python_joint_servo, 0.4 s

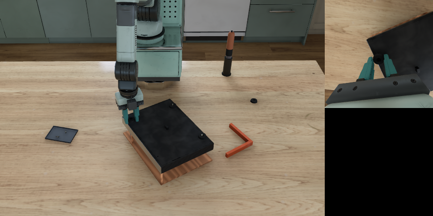R joints 7 42 1 113 -1 25 -25, 440 -77 127, 0 0 -100, -34 94 0, 31. Camera 1460 63 1033, -77 -1 -64, -1 100 -1
arm.servo_j([0.122, 0.730, 0.017, 1.974, -0.024, 0.437, -0.438])
arm.gripper.move(0.031)

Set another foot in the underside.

arm.servo_j([0.125, 0.744, 0.015, 1.995, -0.023, 0.403, -0.435])
arm.gripper.move(0.027)
